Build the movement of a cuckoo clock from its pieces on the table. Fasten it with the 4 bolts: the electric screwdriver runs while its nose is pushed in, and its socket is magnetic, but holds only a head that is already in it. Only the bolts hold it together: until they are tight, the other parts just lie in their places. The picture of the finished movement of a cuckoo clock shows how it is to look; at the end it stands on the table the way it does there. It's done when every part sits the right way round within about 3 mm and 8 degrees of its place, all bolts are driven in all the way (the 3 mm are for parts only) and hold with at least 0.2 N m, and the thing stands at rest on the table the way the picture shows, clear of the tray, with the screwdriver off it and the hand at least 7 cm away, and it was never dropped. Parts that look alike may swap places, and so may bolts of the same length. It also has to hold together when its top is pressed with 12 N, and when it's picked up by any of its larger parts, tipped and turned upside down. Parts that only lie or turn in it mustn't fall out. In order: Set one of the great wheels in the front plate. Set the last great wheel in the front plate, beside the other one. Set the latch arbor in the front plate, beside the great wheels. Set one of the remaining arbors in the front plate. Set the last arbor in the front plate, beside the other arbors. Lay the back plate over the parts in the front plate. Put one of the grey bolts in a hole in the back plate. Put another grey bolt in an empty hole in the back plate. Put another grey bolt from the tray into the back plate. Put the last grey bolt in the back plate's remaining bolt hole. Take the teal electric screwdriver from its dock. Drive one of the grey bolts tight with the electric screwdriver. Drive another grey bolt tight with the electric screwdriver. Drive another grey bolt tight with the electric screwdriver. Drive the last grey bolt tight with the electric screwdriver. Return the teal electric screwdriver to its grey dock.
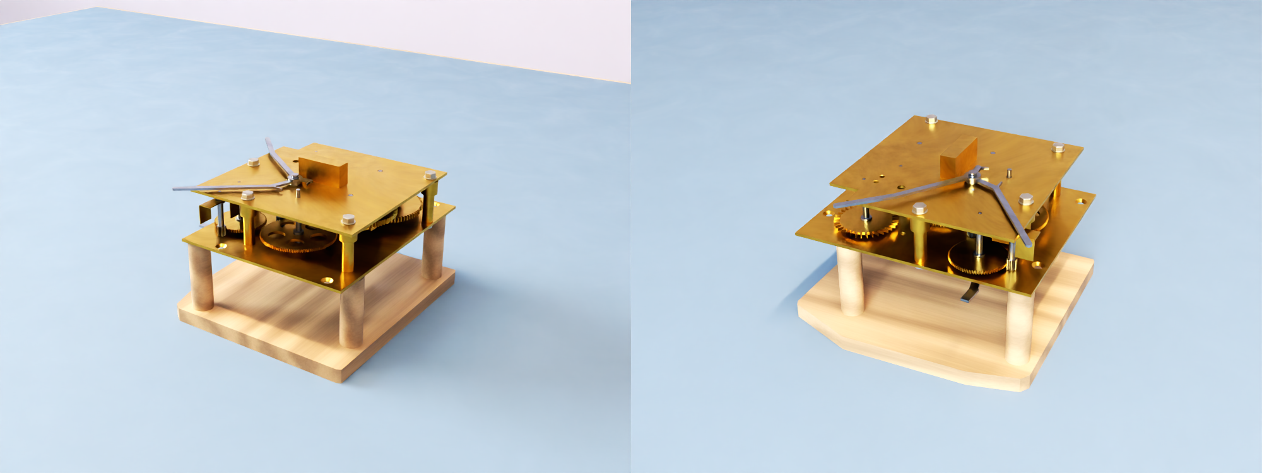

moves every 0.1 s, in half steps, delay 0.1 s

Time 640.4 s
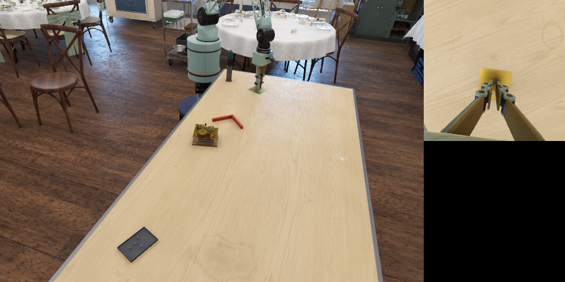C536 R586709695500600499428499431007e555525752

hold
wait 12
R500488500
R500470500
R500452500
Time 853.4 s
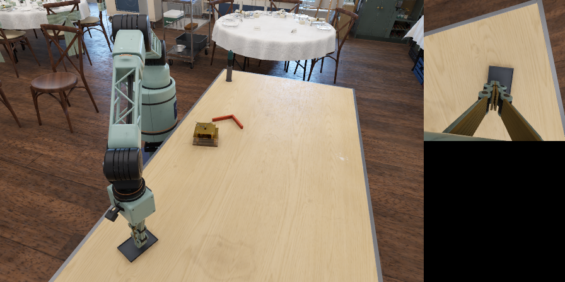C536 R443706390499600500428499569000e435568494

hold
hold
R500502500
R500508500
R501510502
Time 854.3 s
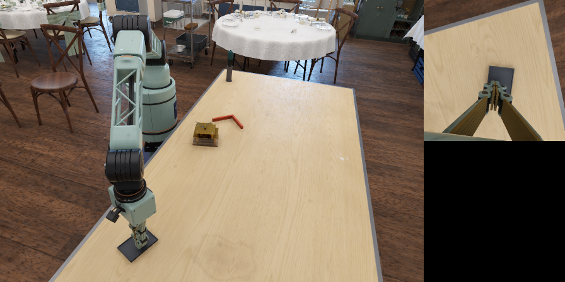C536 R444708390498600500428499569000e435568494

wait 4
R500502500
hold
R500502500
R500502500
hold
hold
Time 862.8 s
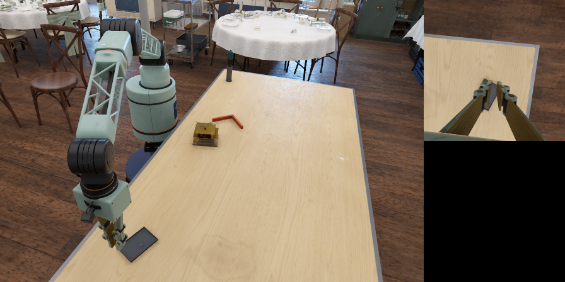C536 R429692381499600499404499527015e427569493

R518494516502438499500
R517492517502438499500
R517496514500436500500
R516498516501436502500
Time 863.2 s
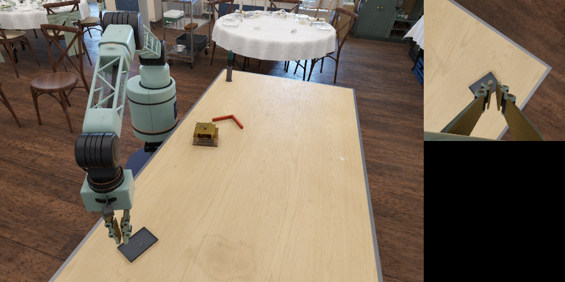C536 R433690384500600499402500479011e429564495

R517500514501438502500
R516500513500438500500
R514498514500438500500
R514500514502438499500
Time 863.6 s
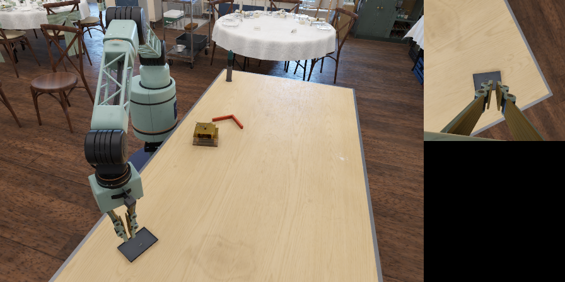C536 R437690386500600499424499436011e431561497

R517504514502436499500
R516506513500436500500
R517508514500438500500
R516510513500438500500
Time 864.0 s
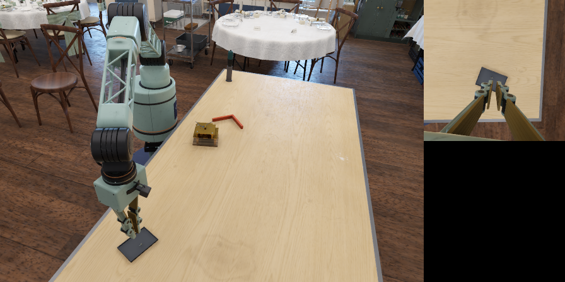C536 R441691389500600500463500407011e433559498

R515512511501436502500
R512514511501436502500
R509518508500438500500
R508520506502438499500
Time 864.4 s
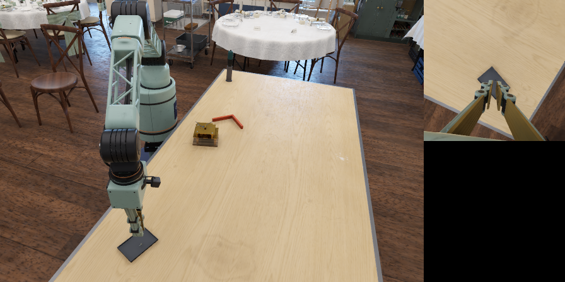C536 R444694392499600500511500401011e435559498

R508524506502438499500
R505526506500438500500
R505528506500440500500
R507528505500446500500
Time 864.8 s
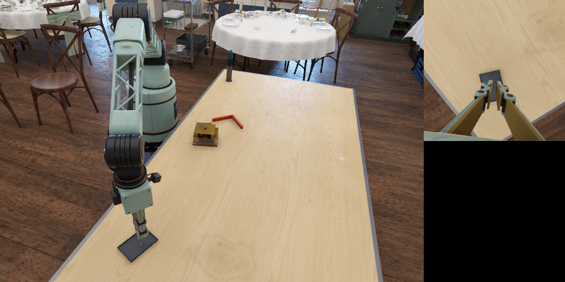C536 R446699393500600501556501417011e436561497

R505530503499458498500
R504528502499470498500
R501518502500484500500
R501506502500494500500
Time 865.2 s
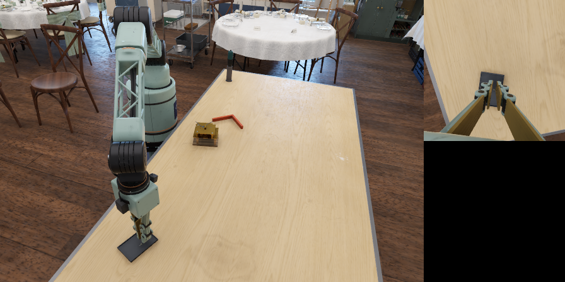C536 R447706394500600501577501437011e436563496

hold
hold
hold
hold
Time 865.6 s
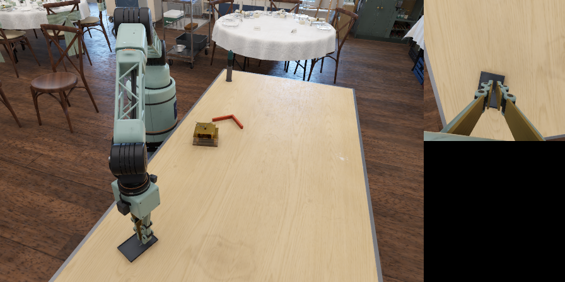C536 R447706394500600501578501438011e436563496

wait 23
R497504497500502500500
R496508495
R495512494500502500500
hold
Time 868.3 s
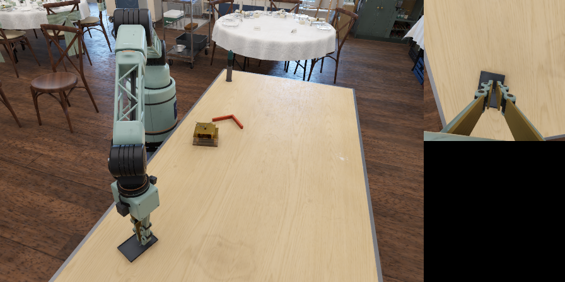C536 R446707393500600501577501436011e436565495

hold
hold
hold
hold
R500502500
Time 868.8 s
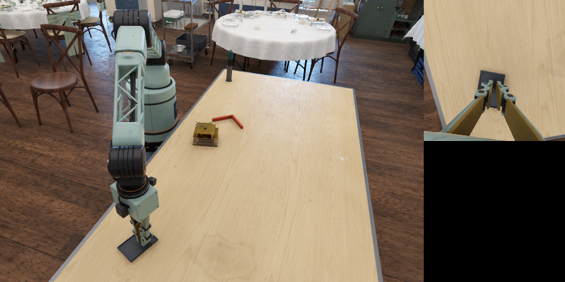C536 R446707393500600501577501436011e436565495

R500506500
R500508500
R500510500
R500510500
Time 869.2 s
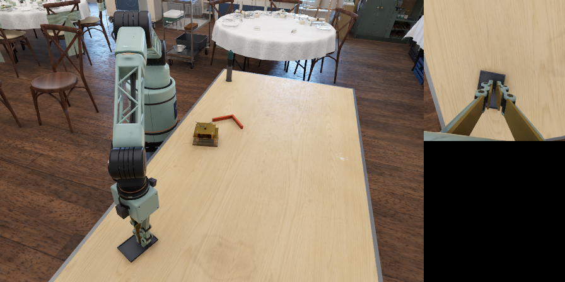C536 R446709393500600501577501436011e436566495

R500510500
R500500500
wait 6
R500500500500500500489
hold
hold
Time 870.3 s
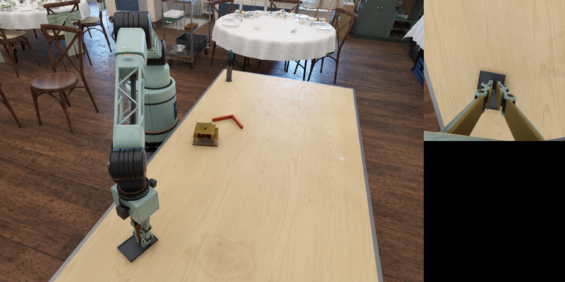C536 R446709393500600501577501436010e436566495

hold
hold
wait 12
R500492500
R500470500
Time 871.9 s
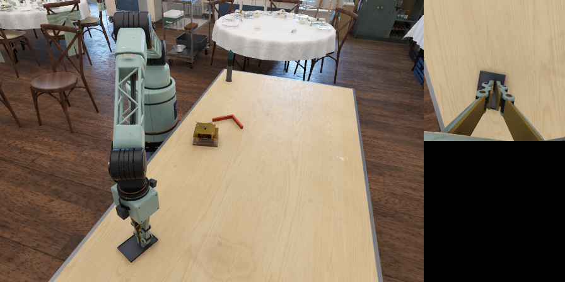C536 R446709393500600501577501436006e436565495

R500452500
R500448500
R500460500
R500478500
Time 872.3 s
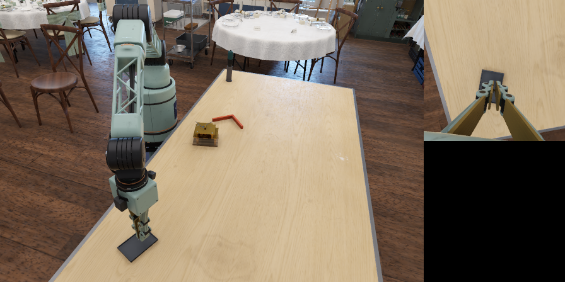C536 R446699393500600500577500436006e435560498

hold
hold
hold
hold
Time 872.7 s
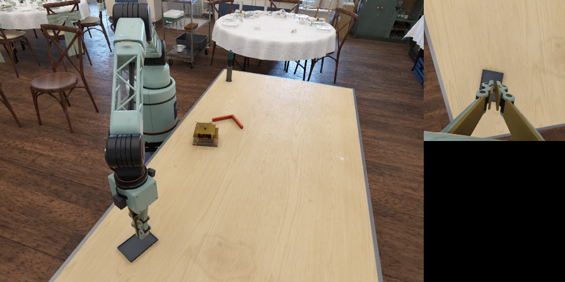C536 R446698393500600501577501436006e435560498

B501503500
B505511500
B509521500
B513530500
B518538500
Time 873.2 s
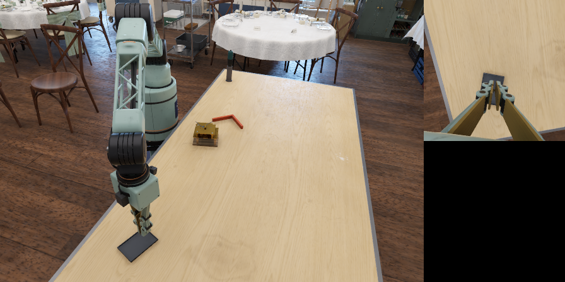C536 R448698399500600502577501436006e438561506

B521546500
B523552501
R500498500497502500500 B525556501
R501500502 B526559500
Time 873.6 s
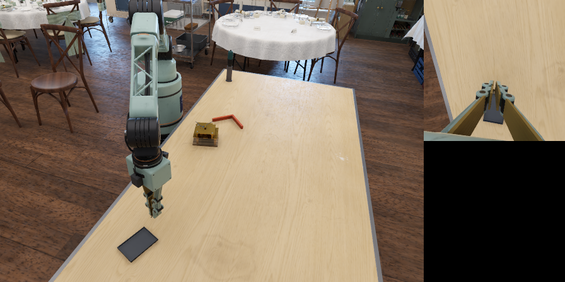C536 R456698420500600501577501436006e447560529

B527561500
B528561500
B527559500
B525556500
